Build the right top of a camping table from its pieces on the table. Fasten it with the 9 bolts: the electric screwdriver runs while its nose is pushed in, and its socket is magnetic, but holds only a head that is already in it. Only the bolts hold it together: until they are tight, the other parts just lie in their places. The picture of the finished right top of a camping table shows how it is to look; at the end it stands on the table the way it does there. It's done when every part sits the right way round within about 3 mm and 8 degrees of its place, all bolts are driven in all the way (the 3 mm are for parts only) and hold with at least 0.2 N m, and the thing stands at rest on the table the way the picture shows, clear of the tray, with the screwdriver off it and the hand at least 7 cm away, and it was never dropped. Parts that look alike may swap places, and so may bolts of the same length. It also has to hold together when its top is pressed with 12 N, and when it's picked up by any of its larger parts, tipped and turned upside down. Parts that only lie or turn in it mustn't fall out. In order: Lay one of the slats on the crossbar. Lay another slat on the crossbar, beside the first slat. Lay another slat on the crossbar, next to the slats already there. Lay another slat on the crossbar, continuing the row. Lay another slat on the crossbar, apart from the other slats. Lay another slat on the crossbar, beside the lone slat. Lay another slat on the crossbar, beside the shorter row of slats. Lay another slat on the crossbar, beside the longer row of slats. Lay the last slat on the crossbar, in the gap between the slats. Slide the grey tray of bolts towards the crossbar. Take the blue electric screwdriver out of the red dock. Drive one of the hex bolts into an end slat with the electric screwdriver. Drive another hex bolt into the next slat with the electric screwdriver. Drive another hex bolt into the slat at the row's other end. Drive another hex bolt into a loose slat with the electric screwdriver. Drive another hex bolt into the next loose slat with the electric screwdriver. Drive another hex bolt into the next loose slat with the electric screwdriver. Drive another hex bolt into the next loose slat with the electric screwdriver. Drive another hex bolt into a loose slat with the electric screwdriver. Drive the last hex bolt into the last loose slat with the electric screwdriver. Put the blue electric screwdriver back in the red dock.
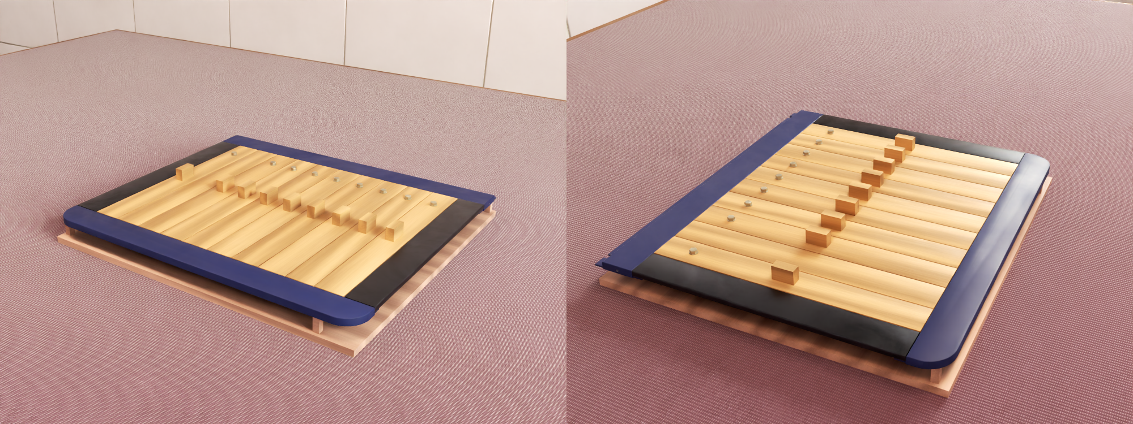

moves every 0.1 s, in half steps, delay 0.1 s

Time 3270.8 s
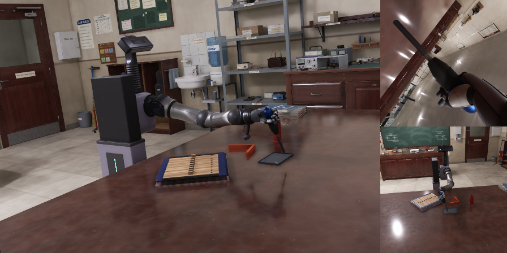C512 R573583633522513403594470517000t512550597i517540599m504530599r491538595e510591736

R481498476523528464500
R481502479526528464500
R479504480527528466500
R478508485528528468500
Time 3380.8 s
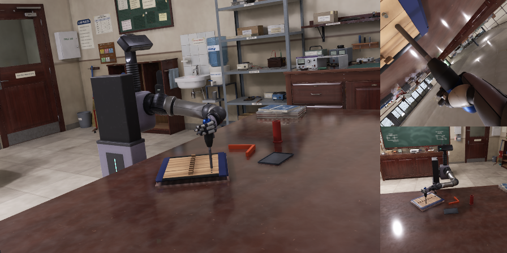C512 R500585633416509447554503416000t512550597i517540599m504530599r491538595e519585749

hold
hold
hold
hold
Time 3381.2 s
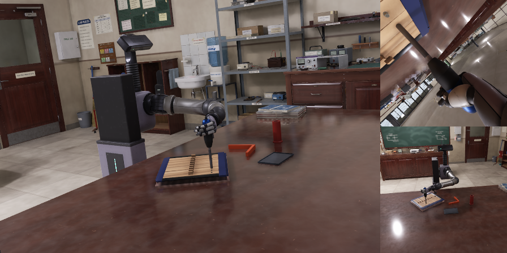C512 R499585633416510446554504416000t512550597i517540599m504530599r491538595e520581749

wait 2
R499504503
R499500503
R501492502
R501488502
R499482503
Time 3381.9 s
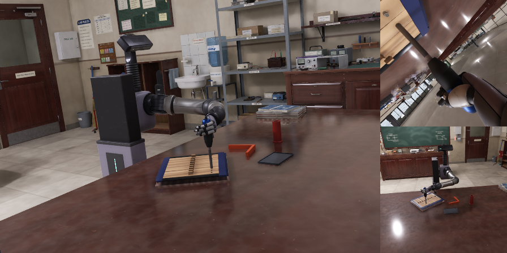C512 R499585633416510446554504416000t512550597i517540599m504530599r491538595e520581749

R498476504
R498470504
R497474506
hold
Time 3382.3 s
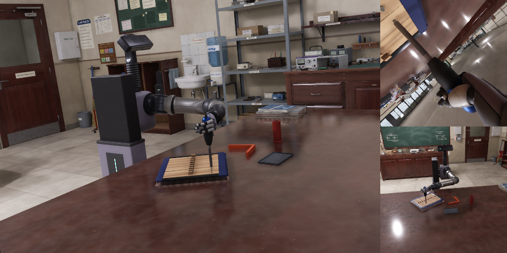C512 R499582633416509446554505416000t512550597i517540599m504530599r491538595e520579749

hold
hold
R499496503
hold
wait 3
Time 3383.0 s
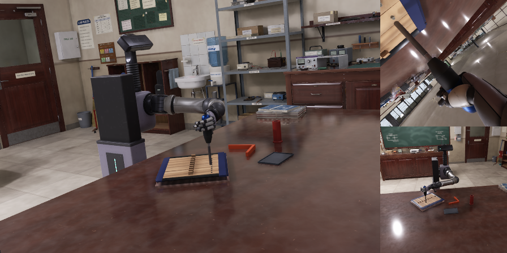C512 R499581633416509446554505416000t512550597i517540599m504530599r491538595e520579749

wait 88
R507490505499498498500
R519480510495496496500
R541464518492492493500
R564446527488488491500
R584432537485486490500
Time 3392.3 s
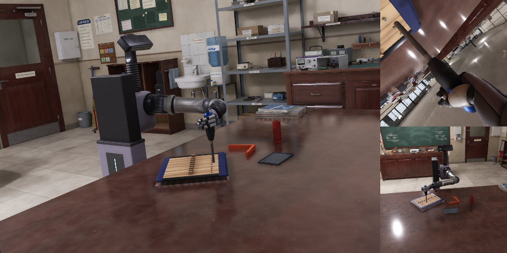C512 R503578634418509444556501418000t512550597i517540599m504530599r491538595e520578750

R596424546485484490500
R597422555487484494500
R596424562487484498500
R591432574491488508500
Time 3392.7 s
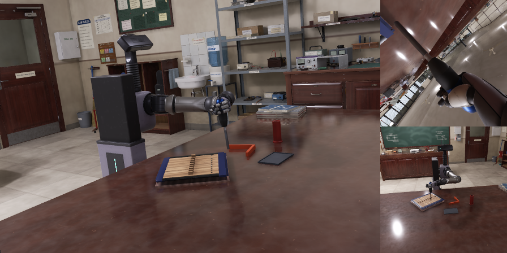C512 R518566641423508436563493423000t512550597i517540599m504530599r491538595e523578756

R586442584494494522500
R583458595497500532500
R581472603500502537500
R583486607501502534500
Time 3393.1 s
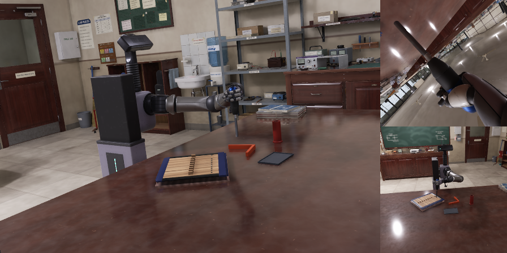C512 R533558654426496433567498426000t512550597i517540599m504530599r491538595e525578765

R587492607503500529500
R589494606504494519500e502516555
R591494605503490510500
R589494606504486502500
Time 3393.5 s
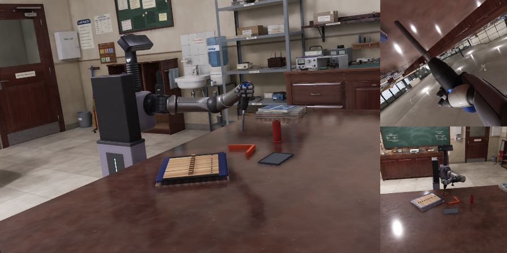C512 R547557670428486432567510427000t512550597i517540599m504530599r491538595e526581775

R588494608505484497500
R587494609507480492500
R583494611507478489500
R580494613509478488500e492488558
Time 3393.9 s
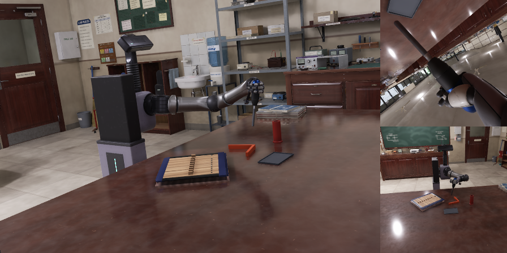C512 R563556690436490424575510435000t512550597i517540599m504530599r491538595e525580787

R573494615509476488500
R570490617511476487500
R567488620513474486500
R564486622513474486500
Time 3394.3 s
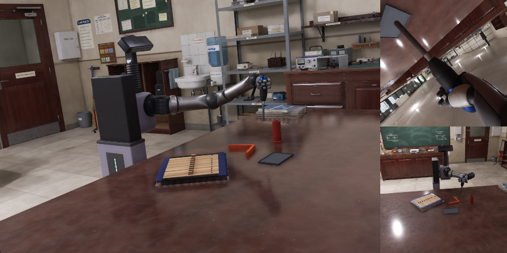C512 R575556706445497417583509445000t512550597i517540599m504530599r491538595e524579795

R560488623513474486500e483480551
R553498611512476489500
R540512590510482490500
R528524560508488493500
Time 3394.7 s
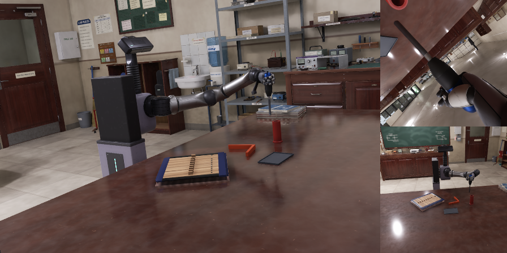C512 R585556725457506410590506457000t512550597i517540599m504530599r491538595e521576804

R514534531
R503532512503496498500
hold
hold
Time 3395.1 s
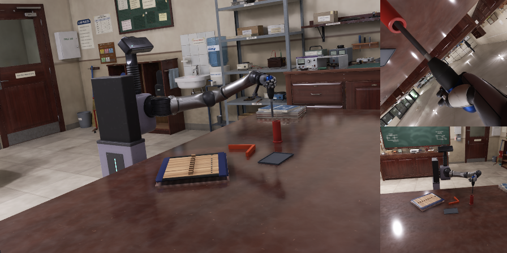C512 R588561730461509408592505461000t512550597i517540599m504530599r491538595e520577807

hold
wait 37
R497496499
R503498489
R508498477
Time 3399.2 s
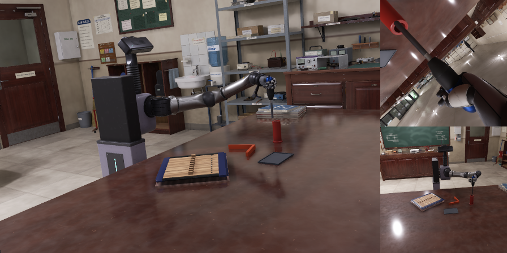C512 R587561730461509408592505461000t512550597i517540599m504530599r491538595e520578808

R511504468
R512510465
R508520474
R503528485502500499500
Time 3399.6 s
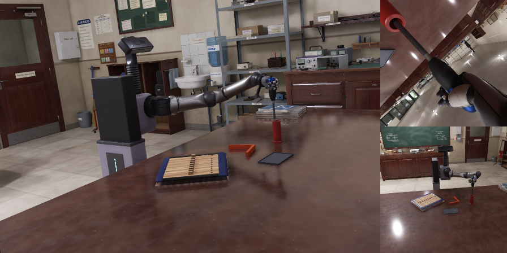C512 R590562726461509408592505461000t512550597i517540599m504530599r491538595e521577804

R499538494
R496546498
R496558500
R496564500
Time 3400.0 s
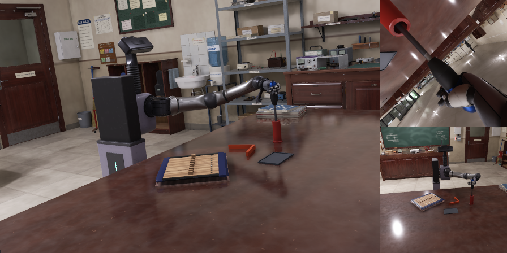C512 R590568724461509408592505461000t512550597i517540599m504530599r491538595e522580803

R496568500e495546499
R497566499
R498560501
R498552501
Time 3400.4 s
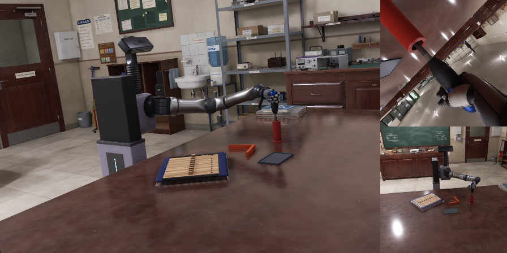C512 R590579724461509408592505461000t512550597i517540599m504530599r491538595e520587804

R497532502
R497516502
hold
hold
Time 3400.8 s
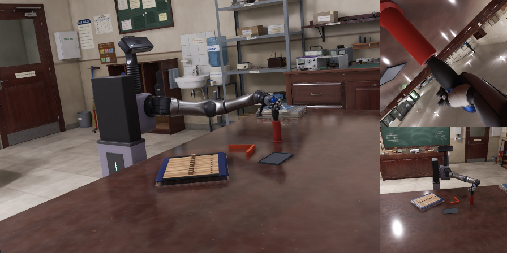C512 R590586724461509408592505461000t512550597i517540599m504530599r491538595e520591803

hold
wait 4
R497500499
R497504499
R497508499
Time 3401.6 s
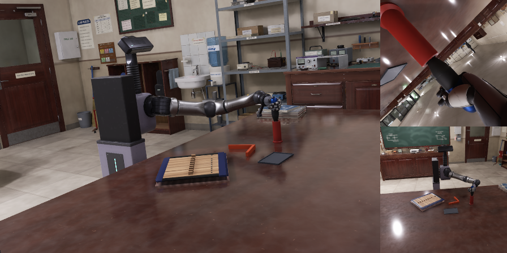C512 R590587724461509408592505461000t512550597i517540599m504530599r491538595e520592803

R497496499
R498496501
hold
R498496501
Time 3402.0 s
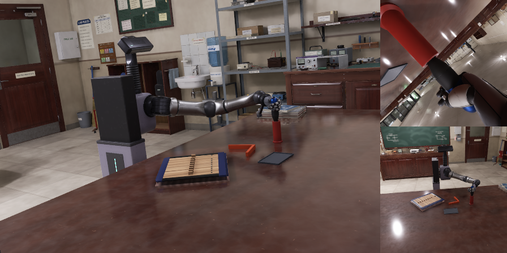C512 R590587724461510408592505461000t512550597i517540599m504530599r491538595e520591803

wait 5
R498498501500500500500t506508496i500498500m500499499
Rt501502499i500499500m500499500
Rt500499500i500501500m500501500r500501500
Rt500497501i500503501m500503501r500503500
Rt500496501i500505501m500505501r500504501
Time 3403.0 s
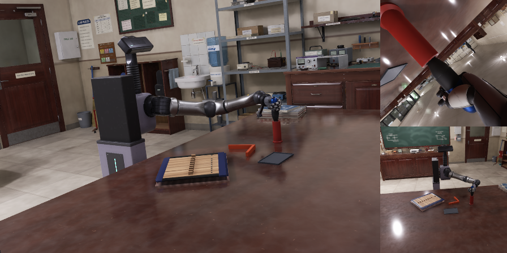C512 R590587724461509408592505461000t512550596i518540598m504530598r491540595e520591803

Rt500491503i500509503m500510503r500506502
Rt499472508i501525507m500534508r499519505
Rt500453508i501540508m500543507r499529505
Rt501437506i501559503m499559505r499534505
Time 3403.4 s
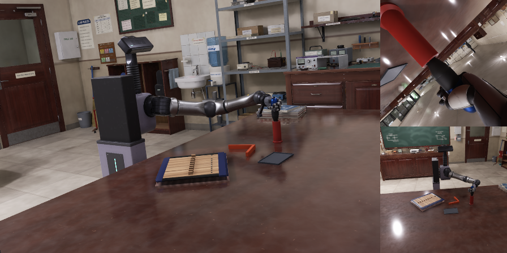C512 R590587724461510408592505461000t512549595i518540597m504534596r491552599e520591803

Rt500419496i501567496m499554508r500526503
Rt505419496i498571493m499546511r500518501
Rt507417493i497575487m499541510r500510499
Rt509417490m499541509r499507499
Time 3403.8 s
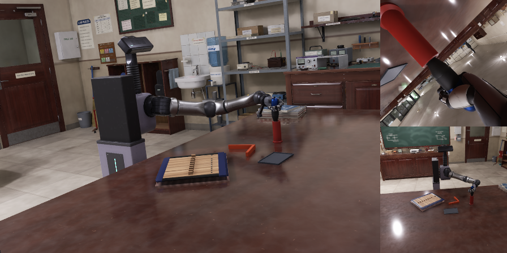C512 R590587724461509408592505461081t515489603i517599599m503576607r490586603e520592803

Rt500492496i500499501m501514498
Rt495512506i502481513
Rt493517509i503479514r500501500
Rt496512506i501486507m500502500
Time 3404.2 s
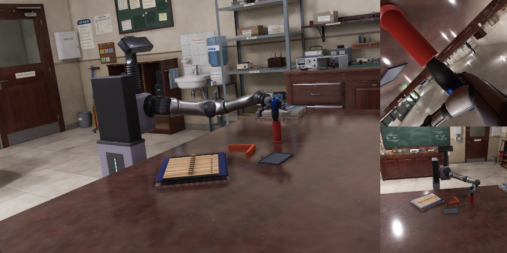C512 R590587724461510408592505461081t515481600i517599600m504589605r489589602e520591803

hold
R499496503
R503496512
R509494527
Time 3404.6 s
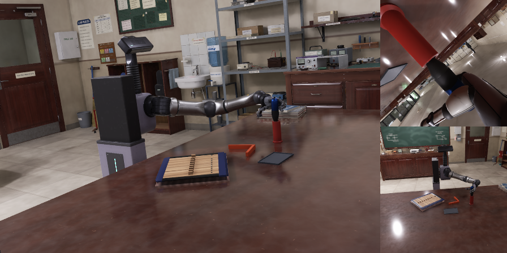C512 R590587724461510408592505461081t513489603i517587605m503590605r489590602e520591803

R515492547
R524490562
R528490572
R530488575
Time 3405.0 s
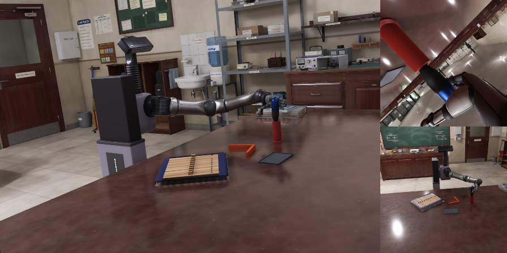C512 R593586732461510408592505461081t513489603i517587605m503590605r489590602e520590804

R530488575
R529488574
R523490560
R516492544
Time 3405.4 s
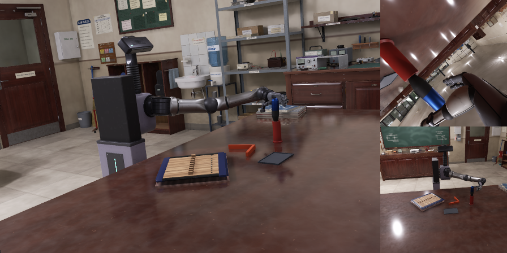C512 R599585744461510408592505461081t513489603i517587605m503590605r489590602e521586803

R508494526
hold
hold
hold
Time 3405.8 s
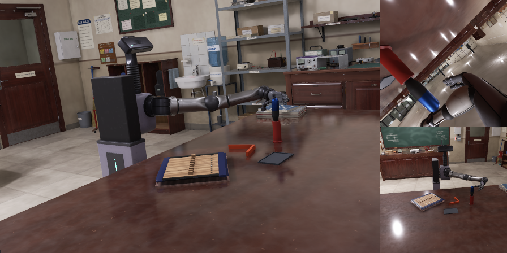C512 R600584748461510408592505461081t513489603i517587605m503590605r489590602e522583801

hold
hold
hold
hold
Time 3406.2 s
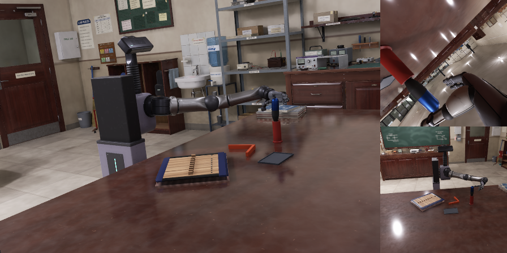C512 R601584748461510408592505461081t513489603i517587605m503590605r489590602e522583801

hold
hold
hold
hold
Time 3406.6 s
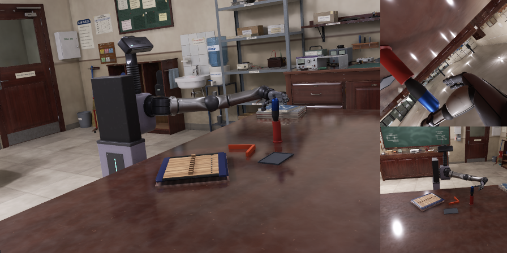C512 R601584748461510408592505461081t513489603i517587605m503590605r489590602e522583801

done
